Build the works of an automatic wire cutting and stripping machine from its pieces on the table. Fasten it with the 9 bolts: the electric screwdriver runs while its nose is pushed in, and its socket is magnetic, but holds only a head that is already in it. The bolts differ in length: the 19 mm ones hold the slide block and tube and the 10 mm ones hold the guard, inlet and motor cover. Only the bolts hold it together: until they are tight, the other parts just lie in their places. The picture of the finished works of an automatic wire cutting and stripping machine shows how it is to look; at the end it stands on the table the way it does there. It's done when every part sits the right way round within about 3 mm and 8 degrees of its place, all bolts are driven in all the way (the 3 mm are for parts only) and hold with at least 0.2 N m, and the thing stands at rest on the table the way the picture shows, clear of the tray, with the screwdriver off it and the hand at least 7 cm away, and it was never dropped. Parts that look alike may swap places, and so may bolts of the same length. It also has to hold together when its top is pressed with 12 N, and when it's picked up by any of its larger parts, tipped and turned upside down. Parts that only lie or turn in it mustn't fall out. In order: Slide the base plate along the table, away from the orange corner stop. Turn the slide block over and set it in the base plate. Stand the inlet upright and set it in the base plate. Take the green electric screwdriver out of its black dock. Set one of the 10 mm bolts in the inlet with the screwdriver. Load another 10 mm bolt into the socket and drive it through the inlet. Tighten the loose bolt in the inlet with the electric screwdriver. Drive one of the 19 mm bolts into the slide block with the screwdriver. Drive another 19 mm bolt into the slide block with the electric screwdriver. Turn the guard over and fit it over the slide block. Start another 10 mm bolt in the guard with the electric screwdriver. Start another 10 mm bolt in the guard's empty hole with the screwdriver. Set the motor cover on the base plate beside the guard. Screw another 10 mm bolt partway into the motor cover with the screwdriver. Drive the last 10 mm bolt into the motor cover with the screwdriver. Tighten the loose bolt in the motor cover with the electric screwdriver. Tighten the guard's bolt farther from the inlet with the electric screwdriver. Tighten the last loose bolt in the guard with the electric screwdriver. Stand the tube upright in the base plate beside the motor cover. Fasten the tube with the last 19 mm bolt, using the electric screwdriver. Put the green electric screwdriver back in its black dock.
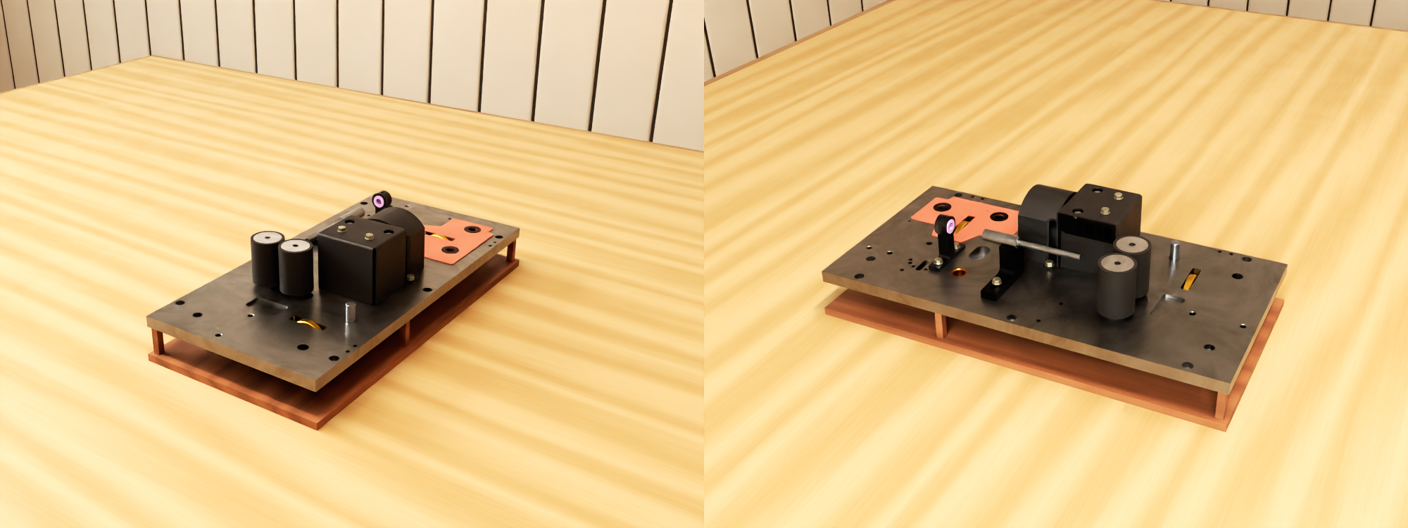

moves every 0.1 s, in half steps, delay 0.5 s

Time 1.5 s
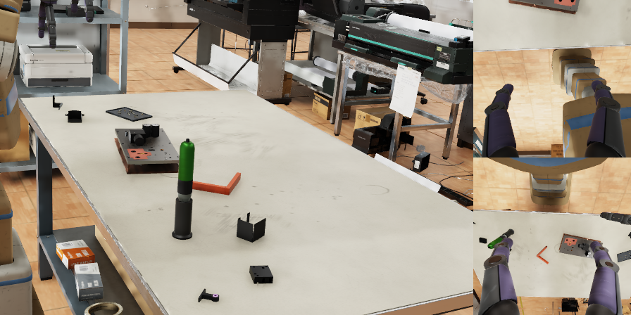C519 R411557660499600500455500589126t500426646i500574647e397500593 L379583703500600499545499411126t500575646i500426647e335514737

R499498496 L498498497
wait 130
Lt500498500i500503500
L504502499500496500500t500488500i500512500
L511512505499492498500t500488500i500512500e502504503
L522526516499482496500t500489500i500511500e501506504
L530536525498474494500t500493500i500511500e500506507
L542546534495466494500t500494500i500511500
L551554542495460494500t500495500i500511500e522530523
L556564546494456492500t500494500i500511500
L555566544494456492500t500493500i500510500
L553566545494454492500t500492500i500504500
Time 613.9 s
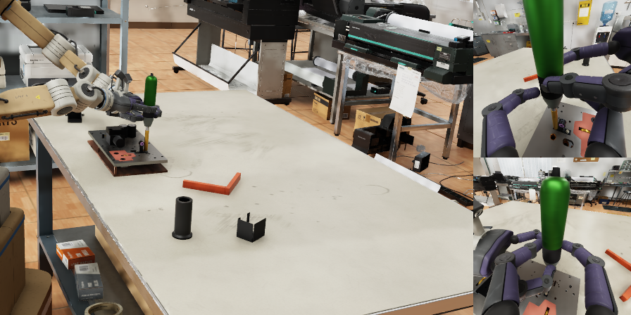C519 R446629721566525571573502431027t500478645i500521646e352618642 L448638720571517431430500428034t500526630i500475630e359612808

R497508502 L496502501t500485492i500524486
R498510501 L494502502t500483492i500525486
L496502501
R500508500 L497502502i500525486
L497502502
R500506503i500460478
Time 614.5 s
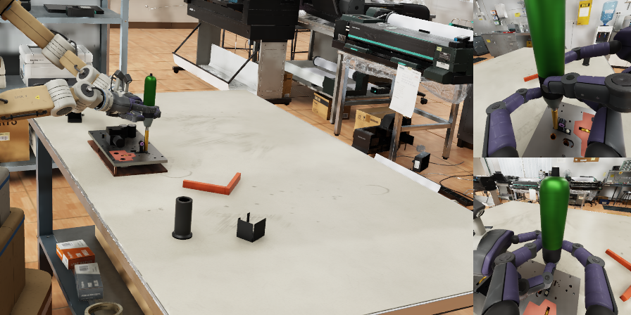C519 R445629721566524571573502431027t500478645i500521646e351618642 L448638720571517432431500428027t500523629i500479629e359612808

hold
R500506503t500527488
L496498501
hold
L496498501
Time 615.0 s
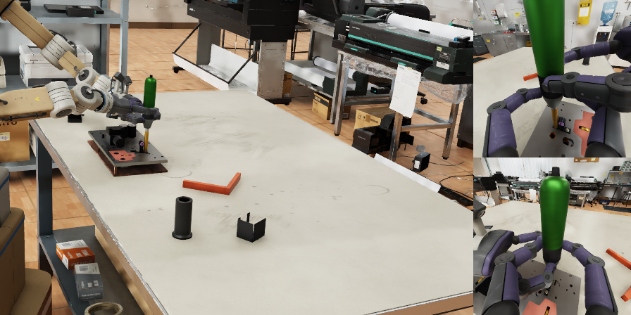C519 R445631721566524571573502432027t500479645i500522646e351618643 L448639720571517432431500428026t500522630i500480629e359613807

hold
hold
hold
hold
hold
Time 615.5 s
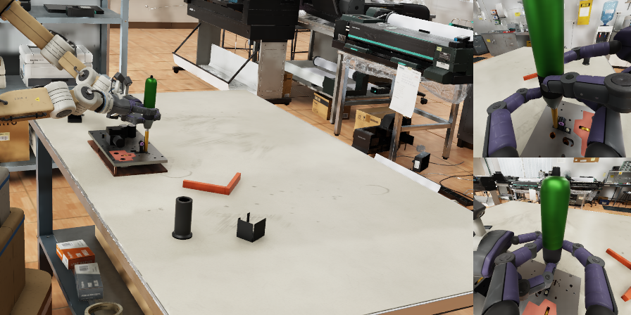C519 R445631721566524571573501431027t500479645i500522646e351619643 L448640720571517432431499428026t500522630i500480630e359613807

hold
R498504501 Lt500489495i500518492
L496496501t500497499i500505499
R498500501 L495494504t500502500i500499500
R498498504 L494492505t500504500i500497500
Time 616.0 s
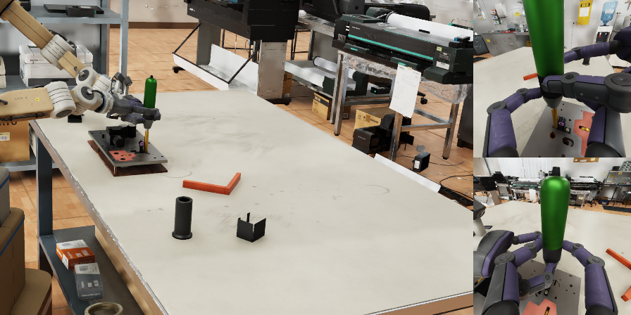C519 R445631721566524571573501431027t500479645i500522646e351619643 L448640720571517432431499428026t500522630i500480630e359613807

R498494504 L490490510t500507501i500494499
R497488502498500501500 L483490517t500510501i500490499
R496482501 L473492524t500506501e496504538
R496480501 L463494534i500495500
R498476501 L457494539t500500499
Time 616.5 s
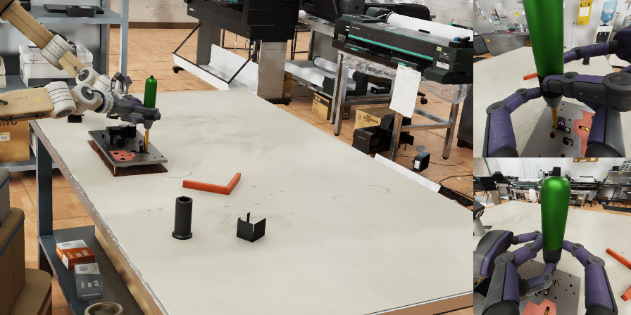C519 R446631721566524571573502431027t500479645i500522646e351618643 L447639720571518432431500428028t500523630i500478631e359613807

R498482501 L457496539i500501501
R498486501 L466496532
L475498523
R497492500t500527488 L483498515
L490498507
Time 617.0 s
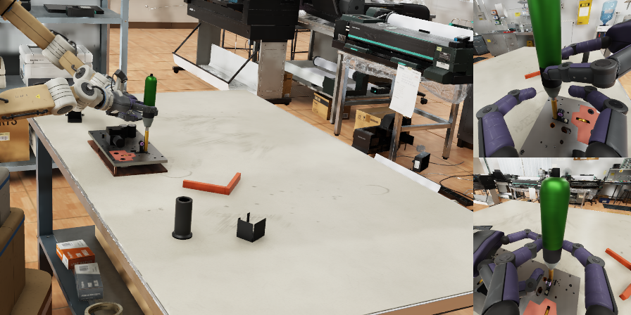C519 R446628721566525570573502431027t500479645i500522646e352618642 L443638725571518432431500428048t500533631i500468630e357614816

hold
hold
hold
hold
hold
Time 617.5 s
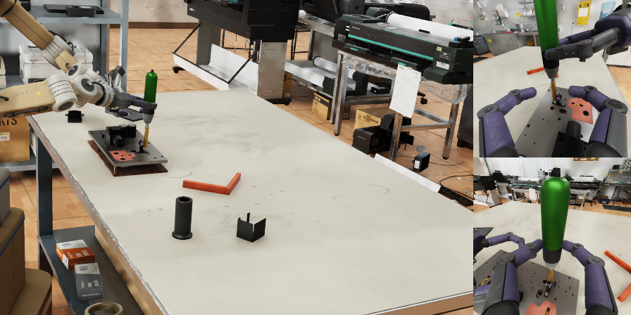C519 R445626721566525570573502431027t500479645i500522646e352617642 L435638732571518432431500428047t500532630i500469631e353617826

hold
hold
hold
hold
Ri500459477
hold
L497496502
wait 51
Ri500459476
Rt500526488
hold
hold
Rt500527488
hold
hold
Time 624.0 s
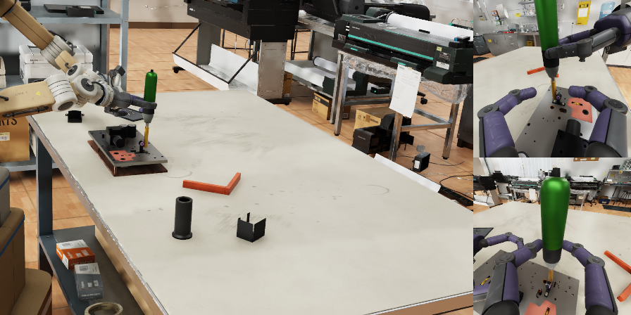C519 R445626721566525571573502431027t500478645i500522646e352617642 L435638732571517432430500428047t500532630i500469631e353617826

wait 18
R498494501 Lt500496500i500505500
R498488501 L498492504508502497500t500489500i500512500
R500478503 L497484510519504491500i500512500
R495468504498496497500 L494472522534508485500t500488500i500512500e525458531
R492464506492492493500 L492464533549512479500t500491500i500506500
R483466510489484488500 L491458549564518473500t500496500
R474470519486476481500 L489458560573524471500t500502498i500507497
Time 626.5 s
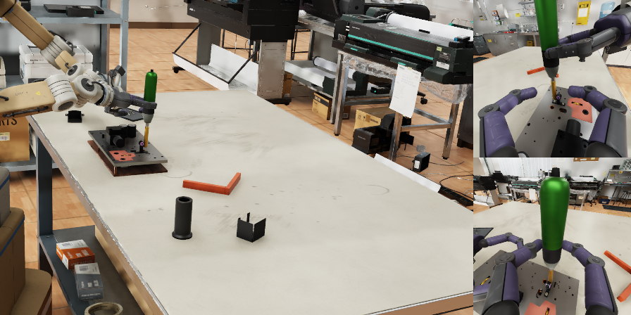C519 R446626721566525571573502431027t500478645i500522646e352617642 L435638732571518432430500428043t500530630i500471631e353617826

R462480523481470474500 L487458577578528471500t500496495i500516491e526396560
R453488527479466471500i500460477 L484462586578532471500t500489493i500523486
R442496535479462468500 L482468597579538472500t500490495i500515491
R438498540482460466500 L482476600576542475500t500502504i500489507
R434500546484462465500 L481480603571542478500e489414543
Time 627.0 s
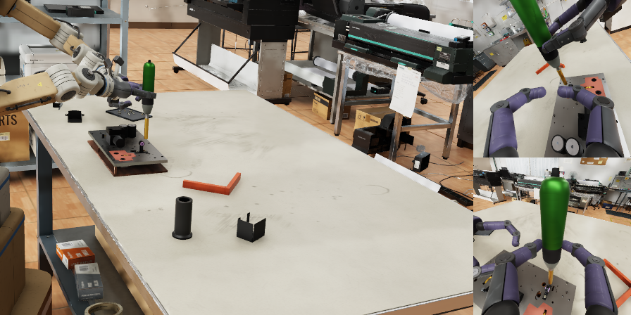C519 R444619723562525574578493437027t500478645i500521646e355614641 L433631741568533435427540444016t500516630i500483631e358606835

R431502551484462465500 L481484606569546482500
R423506554486462463500 L478492605565548484500
R417512553490462463500 L478500605564550486500
R414520555492462461500e500504510 L476508607562552487500
R417524556494462462500 L477512604559554489500
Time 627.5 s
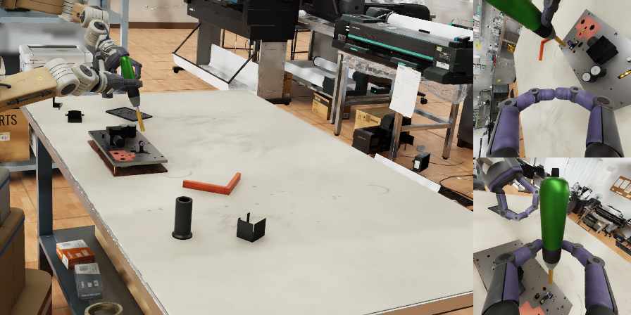C519 R430618732543524587586461468027t500478645i500521646e356610638 L429624764561557445436576508001t500512627i500495626e360581851

R417526556496462461500 L478518605556556491500
R417532553498464460500 L479524604554558493500
R422532549501464460500 L480530599552560497500e490478507
R425538547502464459500i500461478e508508531 L478538593550562498500
R430540544505464459500 L480540589547562500500
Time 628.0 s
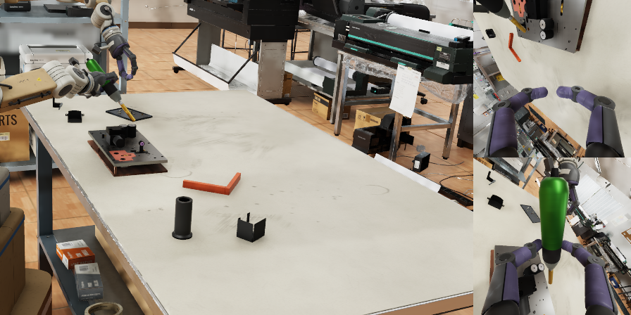C519 R409622746521523595573432500027t500478646i500521646e356611639 L424625792550576459464561570012t500515630i500486631e353566861

R433544541508464460500 L482542587546566501500
R440554539508466460500 L481554583545570504500
R447556539511466460500 L485564578545572507500
R456552527511468465500 L486572569541574509500
R466548515511474467500 L488574561538574512500
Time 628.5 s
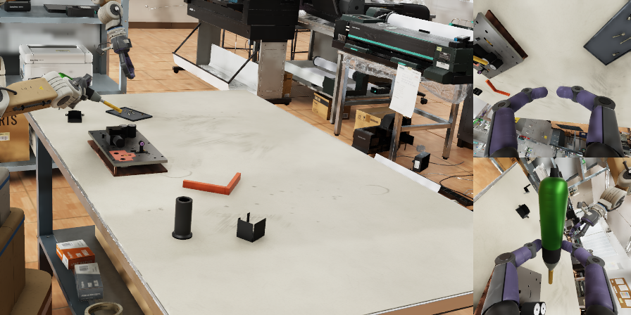C519 R389632759497519598541411519027t500477646i500521645e357615645 L418634818536589474513523596012t500515630i500486631e348561865

R478538507510482476500 L488570548534568512500
R486526505505488484500 L489562533528560512500
R492512503 L493548520520546510500
R496500501500498497500 L497534512512528506500
L498518504507514502500
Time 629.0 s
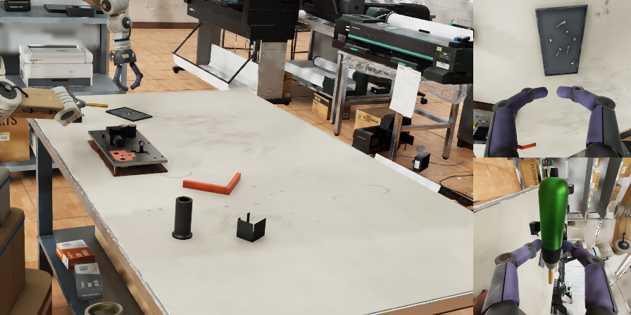C519 R374646769473515595503401516027t500477646i500521645e359616657 L414650839519598491569493572012t500515630i500486631e352561862

L497504500
hold
hold
hold
hold
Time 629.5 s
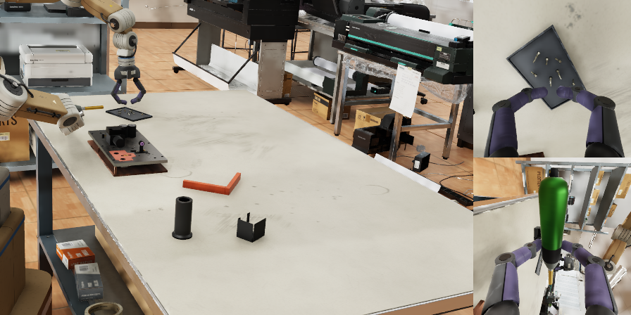C519 R372651770468514594492401512027t500477646i500521645e361615663 L412664847508600503593491536012t500515630i500486631e360566853

hold
R498496497
hold
hold
hold
Ri500461479
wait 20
Lt500497500i500502500
Rt500529487i500462479 L499502498t500497499i500503498
L498508497t500495497i500507496
L499518496t500493496i500511494
L499524496t500493497i500510495
L499528496i500506498
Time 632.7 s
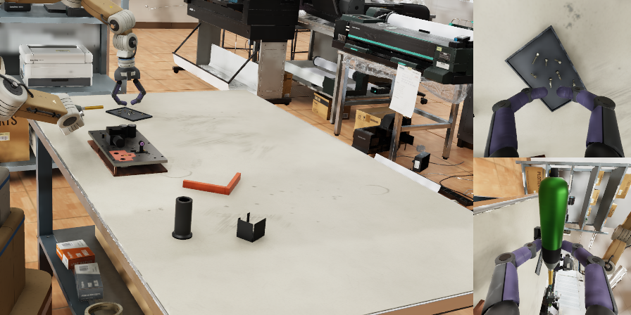C519 R372651770468514594492401512027t500477646i500521645e361615663 L413664847509600503593491535012t500515630i500486631e360566853

L498526494t500504503i500494504
L498516497
L496508498i500495503
hold
hold
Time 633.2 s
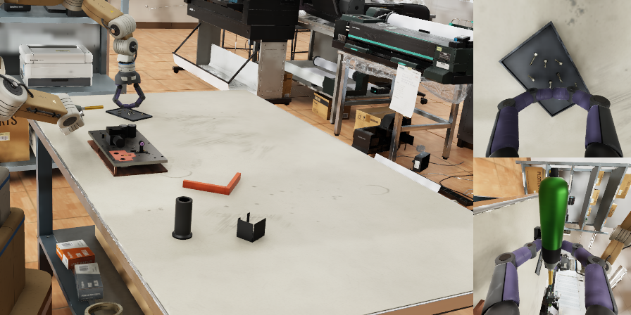C519 R372651770468514594492401512027t500477646i500521645e361615663 L413669847508600503593491535000t500507627i500495626e361569851

hold
hold
hold
hold
L498498497
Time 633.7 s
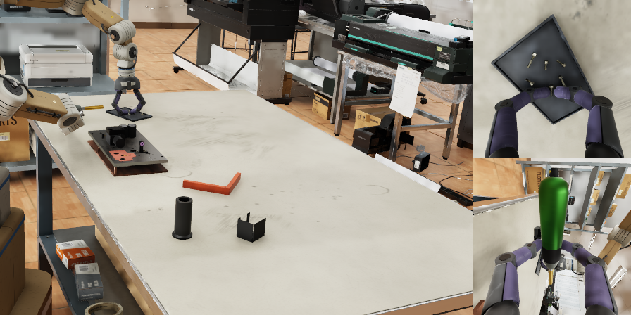C519 R372651770468514594492401512027t500477646i500521645e361615663 L413673846509600503593491535006t500511630i500489630e362572850

L498500497
L496500498
Ri500462480 L496500498t500496501i500503501
Lt500495501i500504501
L497500500t500495500i500504501
Lt500496500i500504501
Lt500500499i500501500
Lt500498498i500504498
hold
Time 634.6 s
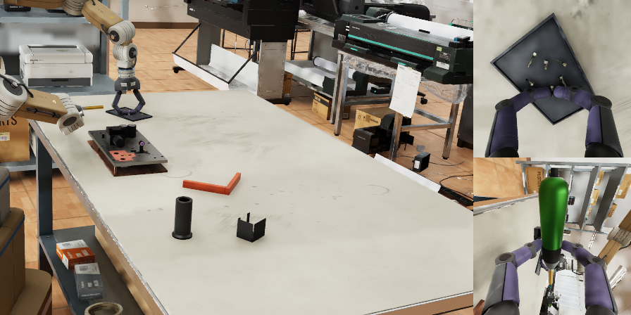C519 R372651770468514594492401512027t500477646i500521646e361615663 L413674846509600503593491535002t500510630i500491630e362572850

Li500504498
hold
hold
hold
hold
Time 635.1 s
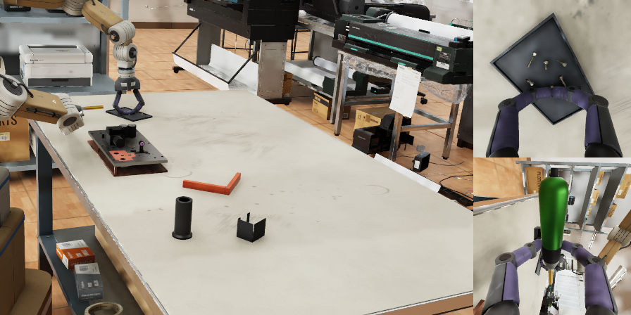C519 R372651770468514594492401512027t500477646i500521646e361615663 L413674846509600503593491535000t500507629i500493630e362572850

Rt500529486
L497502500
hold
L496500498
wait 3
Le496530501
hold
Li500505498
Lt500497499
L496498498
hold
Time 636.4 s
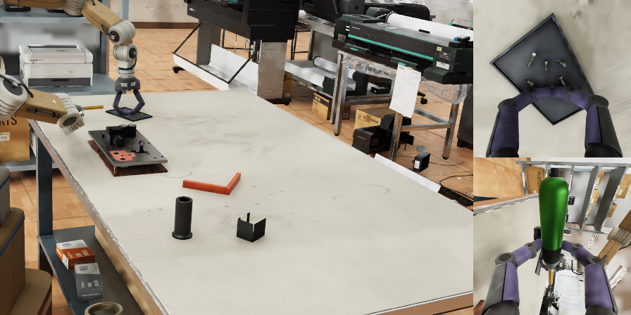C519 R372651770468514594492401512027t500477646i500521646e361615663 L413674846509600504593491535000t500507629i500493629e362573850

L499496496500500503500
L500492493498500507500
L503494490495500511500
L502494489495500511500i500506497
L502496489497500510500
L500496493
L498496494
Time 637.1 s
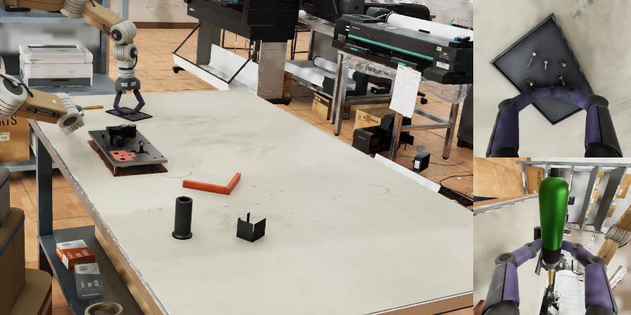C519 R372651770468514594492401512027t500477646i500521646e361615663 L413674846508600503593492535000t500507629i500493630e361576850

hold
hold
Li500506496
hold
hold
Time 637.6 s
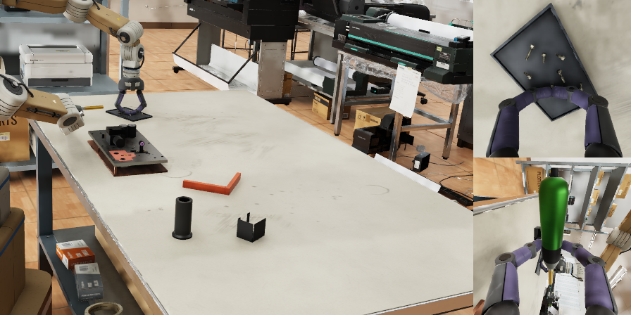C519 R372651770468514594492401512027t500477646i500521646e361615663 L414673844500600500594500535000t500507630i500493630e366577842

L496498498
L496500498
L496500498t500498499
L496502498i500505496
Lt500499500i500502499
Lt500501500i500499500
Lt500503500i500498500
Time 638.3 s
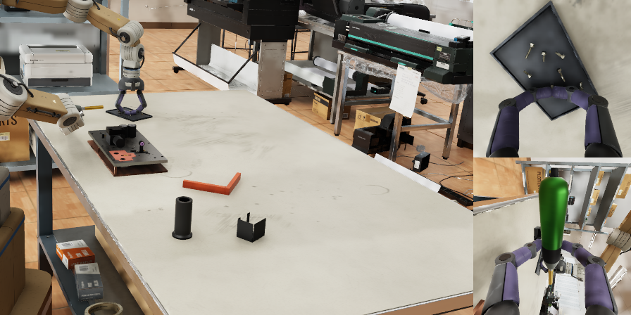C519 R372651770468514594492401512027t500477646i500521646e361615663 L414673844500600500594500535000t500507630i500493630e366577842

Li500497500
Ri500462481
Li500498501
hold
Ri500462480 Lt500502501
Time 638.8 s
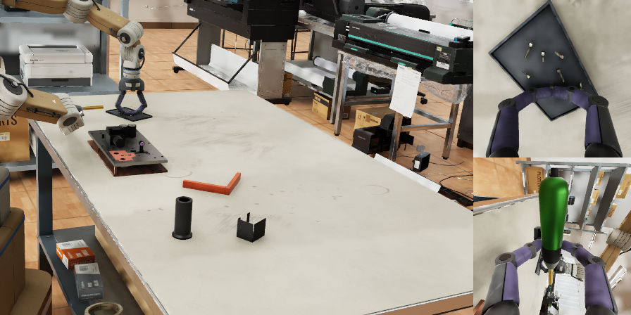C519 R372651770468514594492401512027t500477646i500521646e361615663 L415674844500600500593500535000t500507629i500493630e366578841

Lt500502502i500498502
L494498499t500500502i500500502
Lt500497502i500503502
Lt500496501i500504501
Li500504500
